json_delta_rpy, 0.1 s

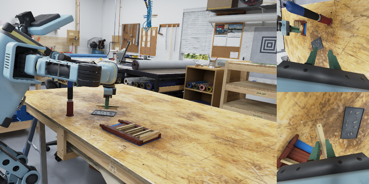R 468 -325 99, 7 17 -98, 55 81 18, 18. L 449 47 182, 1 -70 -71, -1 71 -70, 33. Base. Camera -291 -1409 447, 67 72 -19, 74 -67 6

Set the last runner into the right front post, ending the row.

{"right": {"position": {"x": -1.1, "y": -21.0, "z": -3.2}, "rotation": {"roll": -2.9, "pitch": -0.9, "yaw": 9.0}, "grip": 0.00}}
